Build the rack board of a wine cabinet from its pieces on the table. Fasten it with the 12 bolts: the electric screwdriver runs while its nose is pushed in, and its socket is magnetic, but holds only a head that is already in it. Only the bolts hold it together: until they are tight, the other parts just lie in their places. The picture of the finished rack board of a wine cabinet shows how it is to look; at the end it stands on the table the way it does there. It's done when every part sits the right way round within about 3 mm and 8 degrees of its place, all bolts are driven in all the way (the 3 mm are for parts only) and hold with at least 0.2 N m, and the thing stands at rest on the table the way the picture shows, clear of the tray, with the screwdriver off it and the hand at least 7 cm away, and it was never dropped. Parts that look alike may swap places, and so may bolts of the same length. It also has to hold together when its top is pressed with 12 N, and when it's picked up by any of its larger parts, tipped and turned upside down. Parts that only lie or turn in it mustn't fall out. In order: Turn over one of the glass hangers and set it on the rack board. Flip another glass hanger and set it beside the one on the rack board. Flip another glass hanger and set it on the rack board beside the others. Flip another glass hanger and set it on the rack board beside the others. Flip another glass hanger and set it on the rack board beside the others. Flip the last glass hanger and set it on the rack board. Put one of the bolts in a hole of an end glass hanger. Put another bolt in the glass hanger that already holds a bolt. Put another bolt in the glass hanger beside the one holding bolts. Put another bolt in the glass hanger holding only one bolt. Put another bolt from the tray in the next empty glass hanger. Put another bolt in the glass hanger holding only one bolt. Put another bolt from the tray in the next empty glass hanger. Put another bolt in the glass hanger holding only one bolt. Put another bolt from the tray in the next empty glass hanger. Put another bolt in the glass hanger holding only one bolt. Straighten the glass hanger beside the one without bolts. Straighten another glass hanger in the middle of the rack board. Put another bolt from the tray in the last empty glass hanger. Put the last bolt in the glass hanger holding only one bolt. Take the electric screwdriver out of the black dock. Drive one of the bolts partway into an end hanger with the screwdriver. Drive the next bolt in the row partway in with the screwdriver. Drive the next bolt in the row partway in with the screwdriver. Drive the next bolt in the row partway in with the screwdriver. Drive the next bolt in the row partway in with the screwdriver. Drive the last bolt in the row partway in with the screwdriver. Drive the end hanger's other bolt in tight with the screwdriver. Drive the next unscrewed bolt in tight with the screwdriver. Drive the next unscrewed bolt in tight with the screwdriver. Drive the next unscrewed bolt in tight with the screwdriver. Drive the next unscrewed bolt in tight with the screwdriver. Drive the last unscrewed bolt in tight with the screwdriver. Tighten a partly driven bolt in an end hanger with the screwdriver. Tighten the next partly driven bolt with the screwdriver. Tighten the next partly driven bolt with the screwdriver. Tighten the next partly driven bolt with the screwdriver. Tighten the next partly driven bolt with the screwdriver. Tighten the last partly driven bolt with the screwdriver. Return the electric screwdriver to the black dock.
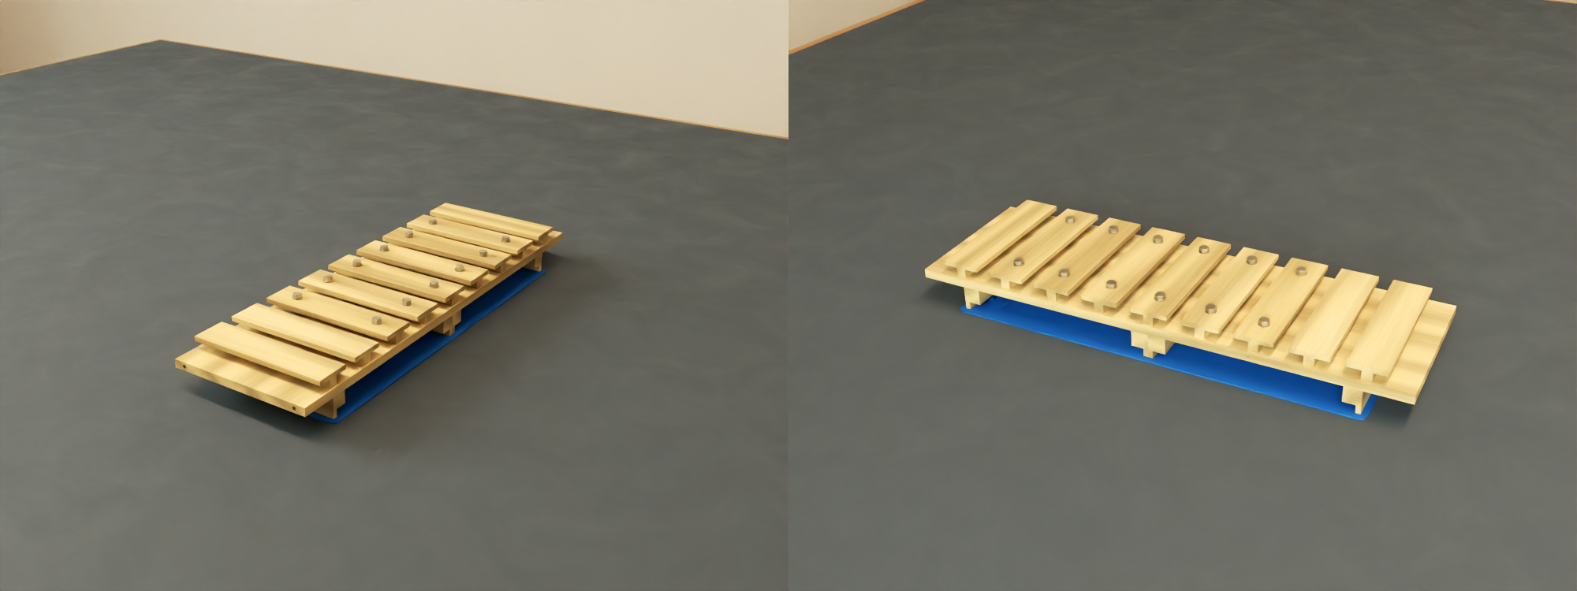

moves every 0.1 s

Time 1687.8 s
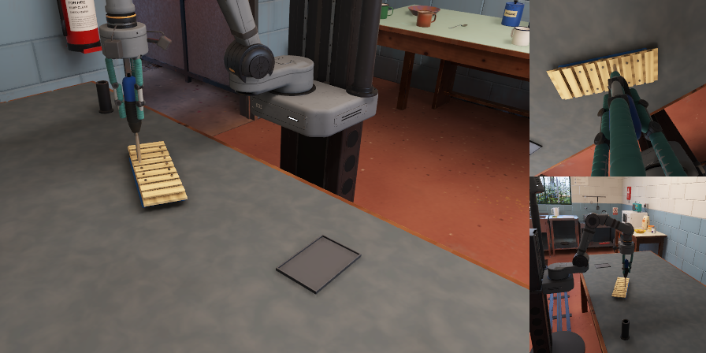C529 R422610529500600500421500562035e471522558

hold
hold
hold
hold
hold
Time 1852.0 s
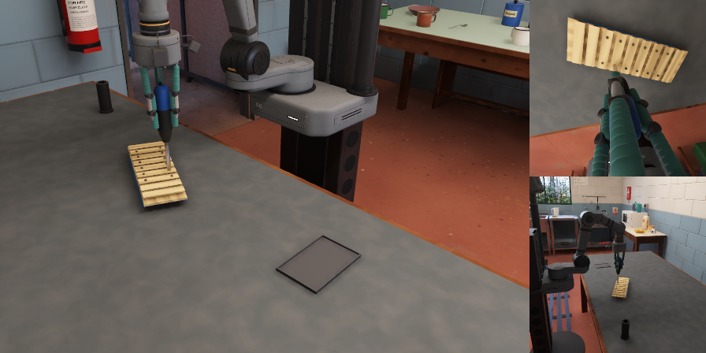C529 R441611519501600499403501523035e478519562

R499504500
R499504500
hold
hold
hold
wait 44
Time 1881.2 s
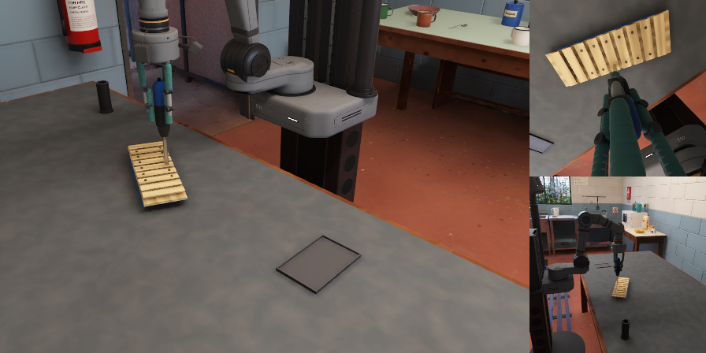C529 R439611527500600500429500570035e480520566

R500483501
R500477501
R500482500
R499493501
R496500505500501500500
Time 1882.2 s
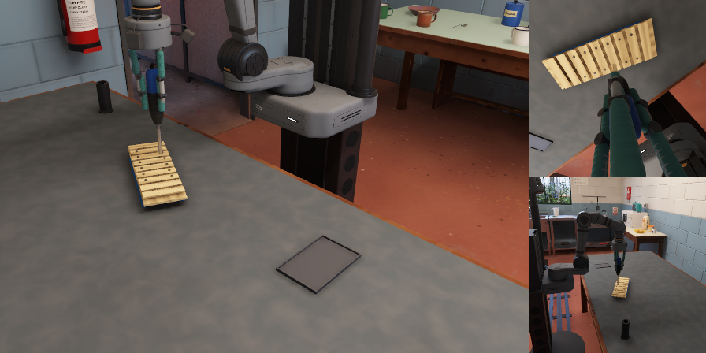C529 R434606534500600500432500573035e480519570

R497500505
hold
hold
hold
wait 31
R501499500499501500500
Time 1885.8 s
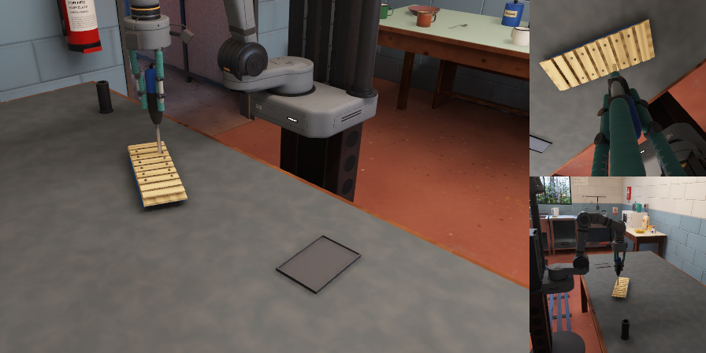C529 R434606535500600500432500573035e479519570

R503500500499502500500
R504501500500503500500
R505502499500504500500
R505502498500504500500
R505502499500504500500
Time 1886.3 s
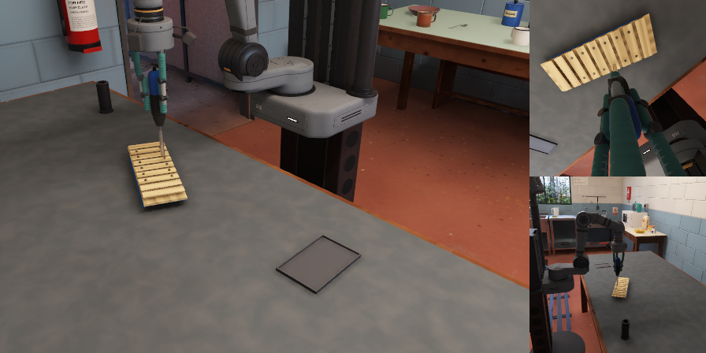C529 R436608534500600499436500577035e481519570

R504501500
hold
hold
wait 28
R499499500
hold
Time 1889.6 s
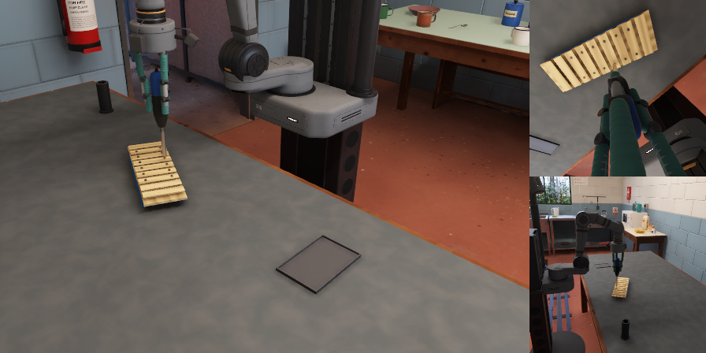C529 R436608534500600500438500578035e481519570

hold
hold
hold
hold
hold
hold
hold
hold
hold
hold
hold
hold
hold
hold
hold
hold
hold
hold
hold
hold
hold
hold
hold
hold
hold
hold
hold
hold
hold
hold
hold
hold
hold
hold
hold
hold
R500499501
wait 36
R500502500e500504501
R500504500
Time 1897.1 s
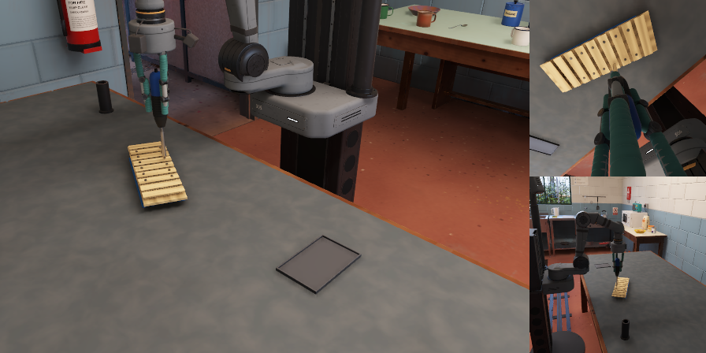C529 R436609534500600500438500578035e481520570

R500503500
hold
hold
hold
hold
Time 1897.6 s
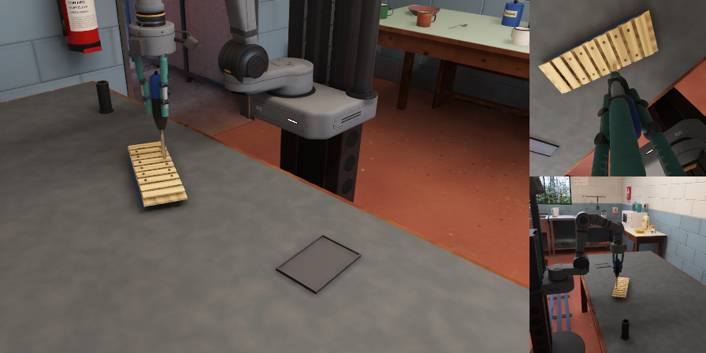C529 R436610534500600500438500578035e481520570

hold
hold
hold
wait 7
R500499500499501500500
hold
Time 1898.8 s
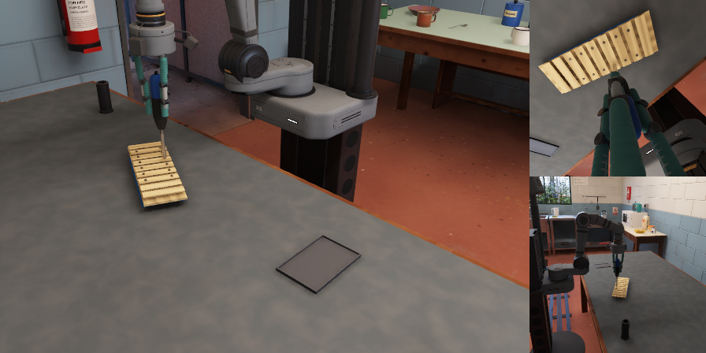C529 R436610534500600500438500578035e481520570

hold
hold
hold
hold
hold
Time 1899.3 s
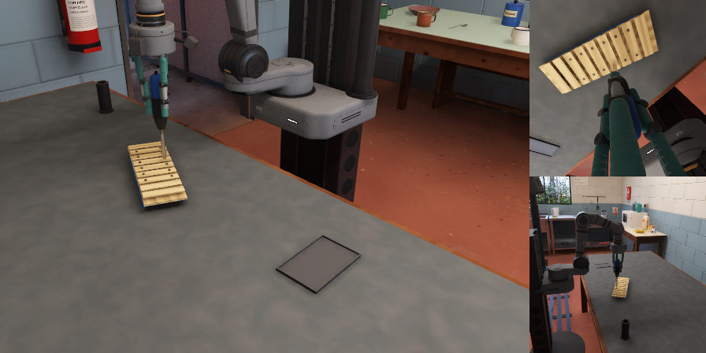C529 R436610534500600499438501579035e481520570

hold
hold
hold
hold
R500501500
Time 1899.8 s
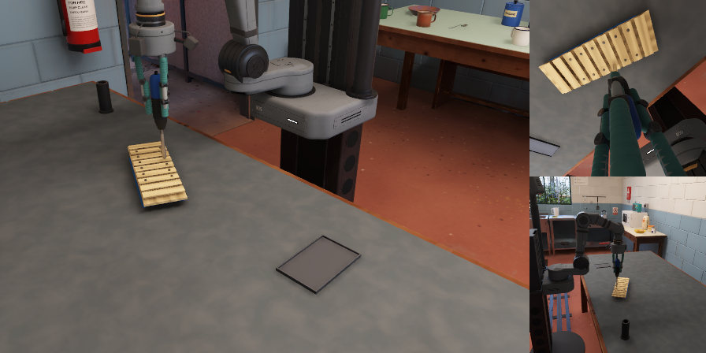C529 R436610534500600499438500579035e481520570

R500503500
R500504500
R500504499
hold
hold
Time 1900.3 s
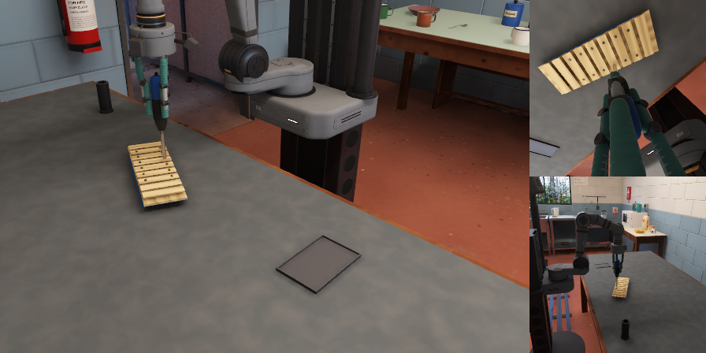C529 R436610534500600500438500579035e481520570

R500503500
R500504500
hold
hold
hold
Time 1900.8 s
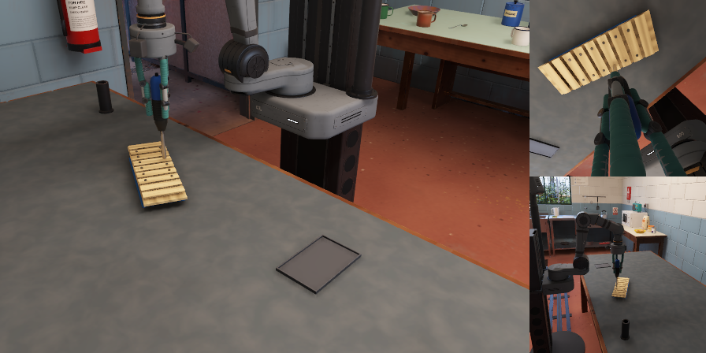C529 R436611534500600499438500579035e481520570

R500504499
hold
hold
hold
hold
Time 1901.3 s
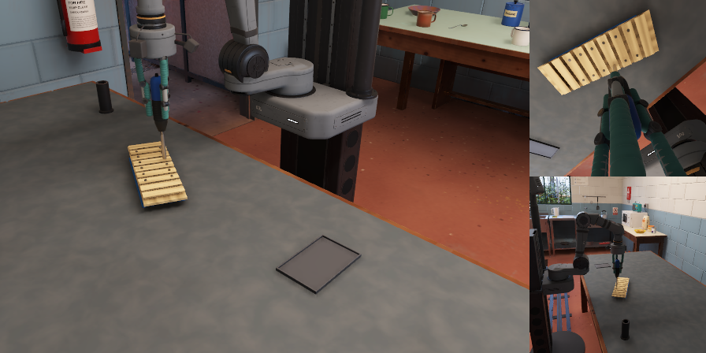C529 R436611534500600500438500579035e481520570

R500504500
hold
hold
hold
hold
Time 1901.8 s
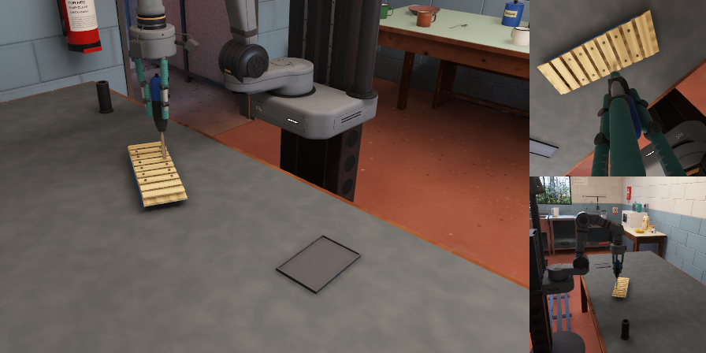C529 R436611534500600499438500578035e480520570

R500504500
hold
hold
hold
hold
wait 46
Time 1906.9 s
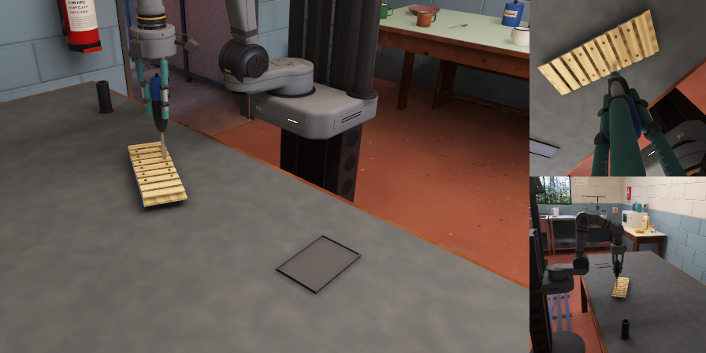C529 R436611534500600499438500579035e481520570

hold
hold
hold
hold
hold
R500504499500497500500
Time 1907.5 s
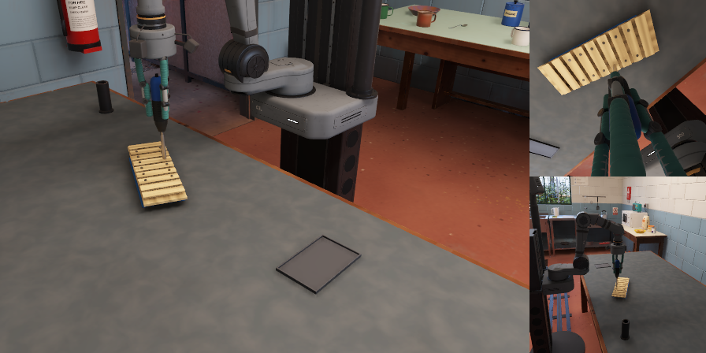C529 R436611534500600499438500579035e481520570

R500504499500493500500
R501493499500493500500
R501478499
R502477500
R501485502
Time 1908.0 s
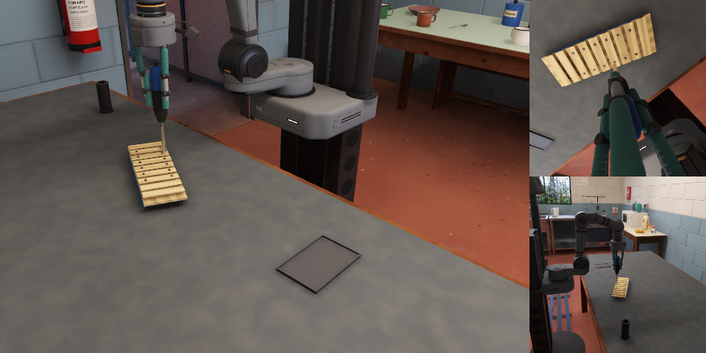C529 R437604534500600499433500574035e482520572

R498496504500501500500
R494502507500502499500
R491503511500503499500
R489503515500503500500
R491503515500503500500
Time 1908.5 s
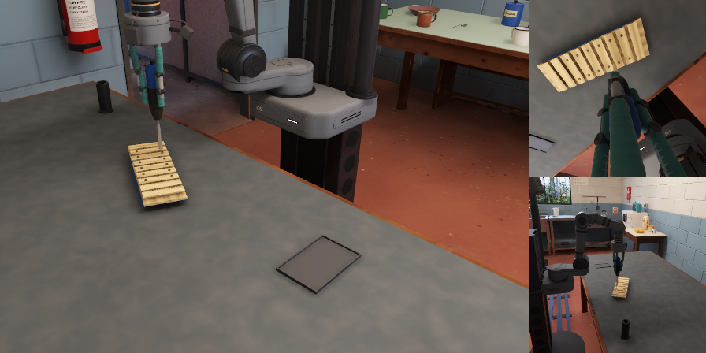C529 R433605539501600499436501577035e480520573

R494503512500503500500
R496502507501502501500
R499500503
hold
hold
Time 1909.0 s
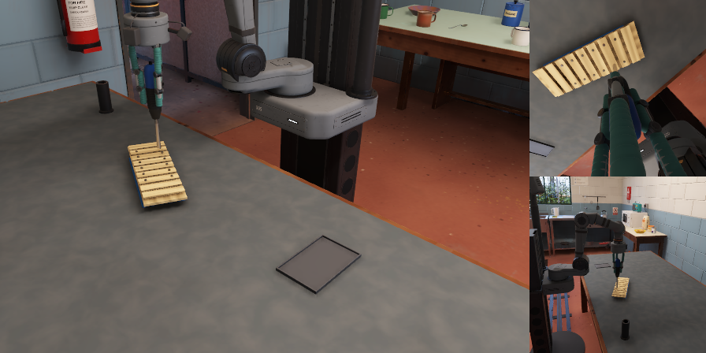C529 R432606542500600500438500578035e480520574

R500499500
hold
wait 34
R501501500500503499500
R503503499500506499500
R504504499500507500500
